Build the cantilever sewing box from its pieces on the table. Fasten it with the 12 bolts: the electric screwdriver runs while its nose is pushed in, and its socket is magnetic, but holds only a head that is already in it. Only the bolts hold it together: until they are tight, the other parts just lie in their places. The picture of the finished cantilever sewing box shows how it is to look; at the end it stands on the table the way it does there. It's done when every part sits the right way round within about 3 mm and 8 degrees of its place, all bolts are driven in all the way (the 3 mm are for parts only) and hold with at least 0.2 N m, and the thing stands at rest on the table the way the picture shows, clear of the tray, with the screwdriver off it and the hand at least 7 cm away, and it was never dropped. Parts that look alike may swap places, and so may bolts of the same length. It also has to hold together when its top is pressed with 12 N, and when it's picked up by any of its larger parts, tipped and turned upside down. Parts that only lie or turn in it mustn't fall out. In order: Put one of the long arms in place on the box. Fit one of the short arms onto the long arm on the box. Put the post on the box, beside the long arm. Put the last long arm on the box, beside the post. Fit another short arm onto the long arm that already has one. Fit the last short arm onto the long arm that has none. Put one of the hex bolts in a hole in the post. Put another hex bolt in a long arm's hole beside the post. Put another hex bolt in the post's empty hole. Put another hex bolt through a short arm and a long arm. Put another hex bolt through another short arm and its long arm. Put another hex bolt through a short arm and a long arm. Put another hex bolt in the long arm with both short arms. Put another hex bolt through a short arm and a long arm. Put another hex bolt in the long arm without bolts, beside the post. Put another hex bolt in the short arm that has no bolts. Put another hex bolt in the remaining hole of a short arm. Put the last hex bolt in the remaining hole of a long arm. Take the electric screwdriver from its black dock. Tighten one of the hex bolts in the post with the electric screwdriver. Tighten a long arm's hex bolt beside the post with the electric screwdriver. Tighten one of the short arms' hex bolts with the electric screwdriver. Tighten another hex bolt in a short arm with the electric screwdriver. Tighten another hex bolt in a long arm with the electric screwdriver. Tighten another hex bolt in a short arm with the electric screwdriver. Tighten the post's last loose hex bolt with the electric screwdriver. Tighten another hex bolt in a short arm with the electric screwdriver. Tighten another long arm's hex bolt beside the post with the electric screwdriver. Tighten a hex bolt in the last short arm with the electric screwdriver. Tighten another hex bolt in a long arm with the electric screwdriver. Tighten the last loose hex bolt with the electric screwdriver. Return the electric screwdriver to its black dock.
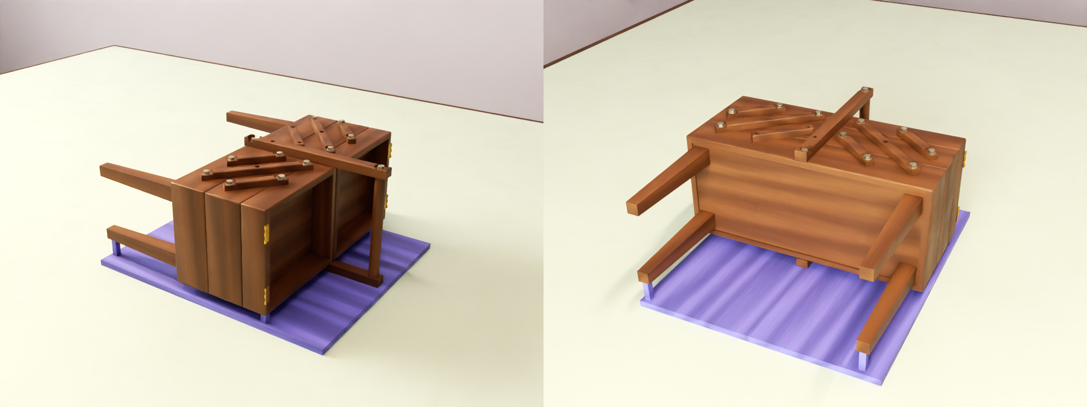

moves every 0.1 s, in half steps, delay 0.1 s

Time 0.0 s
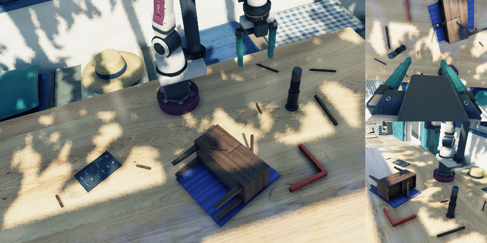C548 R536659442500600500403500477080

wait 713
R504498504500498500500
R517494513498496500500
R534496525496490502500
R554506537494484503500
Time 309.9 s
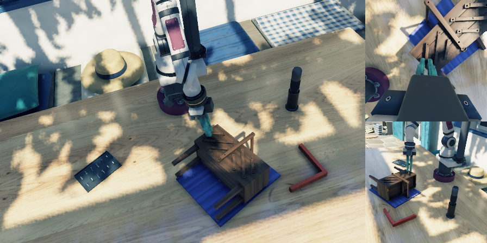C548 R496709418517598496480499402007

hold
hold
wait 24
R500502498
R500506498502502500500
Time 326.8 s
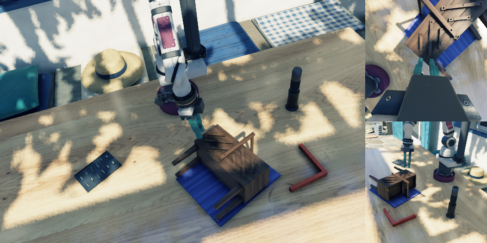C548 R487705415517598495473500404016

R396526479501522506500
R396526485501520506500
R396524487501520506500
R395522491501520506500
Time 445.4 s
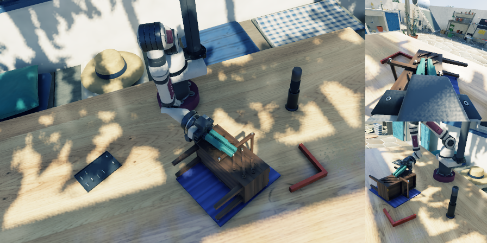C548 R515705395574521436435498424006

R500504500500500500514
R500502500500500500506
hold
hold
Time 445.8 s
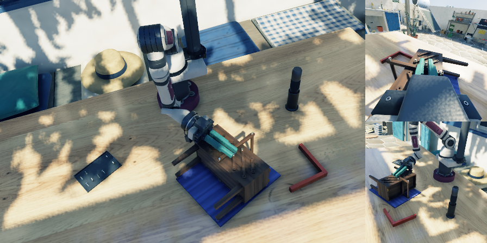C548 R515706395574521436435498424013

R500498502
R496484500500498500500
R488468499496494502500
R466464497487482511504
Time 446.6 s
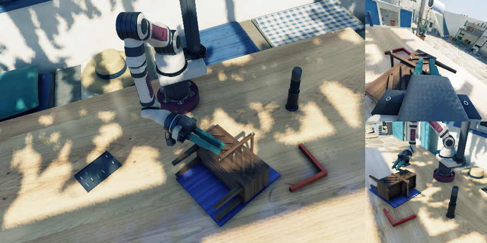C548 R500700394586523454460475412016

R398518505461442534500
R396520507463442535500
R398522509463444535500
R399526511463444535500
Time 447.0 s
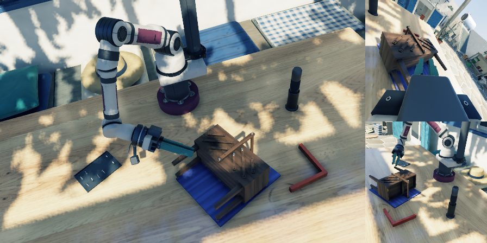C548 R478703396592536484507446416013

R399528515465442535500
R401526519465442535500
R403524521465442535500
R406528522467444535500
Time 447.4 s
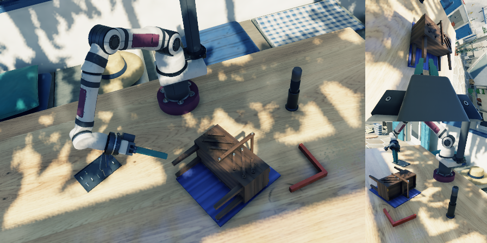C548 R458708398583555506547435441013

R408530526467442535500
R408532528467442535500
R406534530467442535500
R407538534469440535500
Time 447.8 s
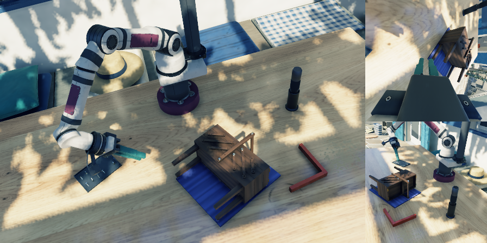C548 R438714403561577519579441484013

R411542538469440535500
R415544540469440535500
R419546537469440533500
R432554528473446531500
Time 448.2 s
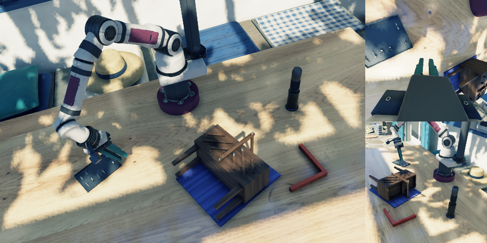C548 R419723411532593519588464532013

R449560519476456526500
R473554508485472517500
R494540501
R502526498
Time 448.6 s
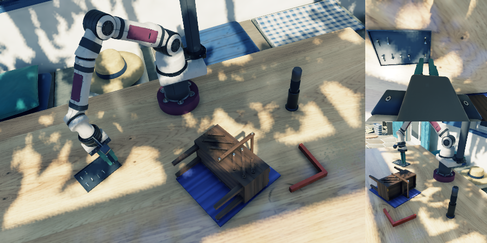C548 R408735414510599509576487563013

R502518500
hold
hold
R500502500
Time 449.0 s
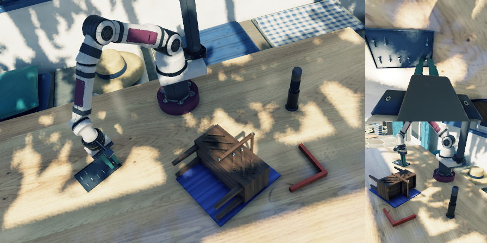C548 R408738414510599509576487563013

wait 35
R500502500500500500487
hold
hold
hold
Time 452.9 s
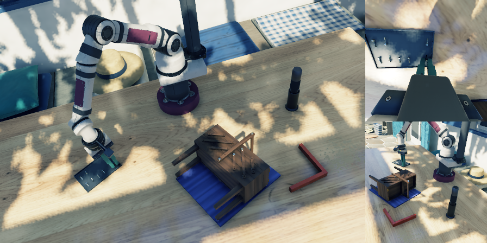C548 R408738414509599509576487563006

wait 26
R500500500
R502488498
R506470495500498498500
R520456482497494492500
R543450468494488482500
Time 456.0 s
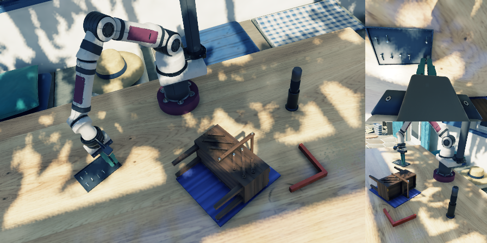C548 R410733413511599508575486565006

R560450456492484475500
R572454451491482471500
R578460451489480469500
R582462454489480467500
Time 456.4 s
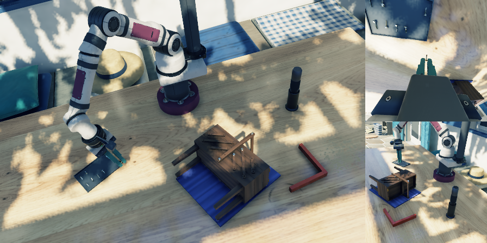C548 R424723403528596505562478575006

R586464456489480465500
R589468458489480465500
R591470462487480465500
R595470467487480465500
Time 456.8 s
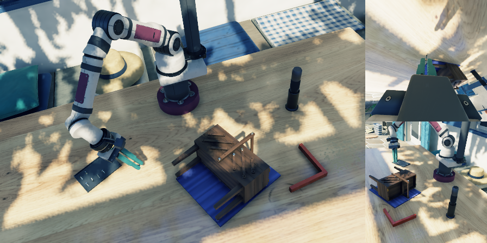C548 R441716395547588504546472584006

R598472469489480465500
R598474471489480465500
R598474475487480465500
R599476479489480465500
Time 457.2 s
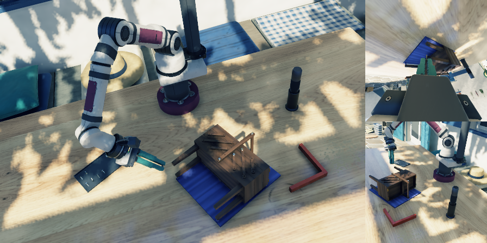C548 R461710389566575506526470592006

R599476481489480465500
R599476487489482465500
R602476491487482465500
R604478495487480465500
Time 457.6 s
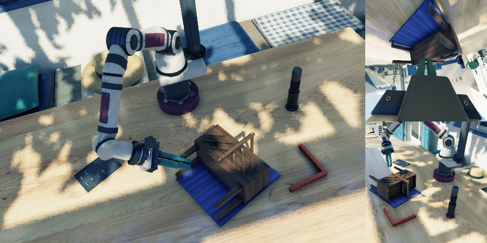C548 R485705385582556512503475597006

R602482499489480465500
R603484503489482465500
R603486507487482465500
R601488511487482465500
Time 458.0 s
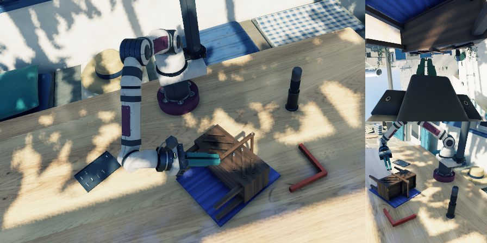C548 R508701386591536521483486598006

R596492514489482467500
R588498516489484469500
R566508514492488477500
R537518509495494486500
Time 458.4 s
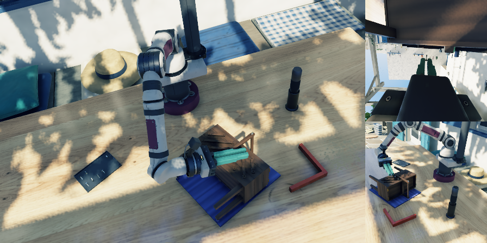C548 R524700389593520530470497595006

R516520505497498494500
R504516502
R500510500
R498504500500500500500
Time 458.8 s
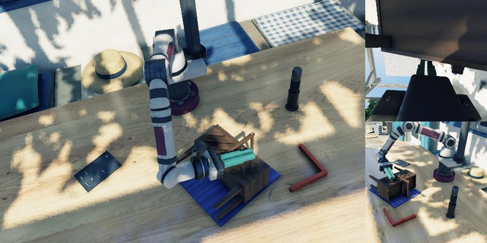C548 R528703390594516531469500595006

hold
R500500500
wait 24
R500502500
R498504500
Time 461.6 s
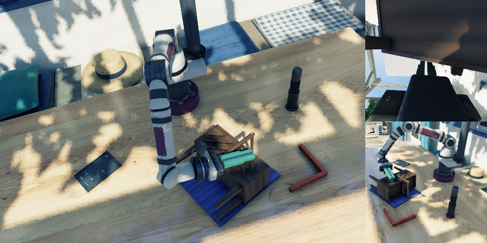C548 R527704390594516531469500595006

R498504500
R498506500
hold
R500502500
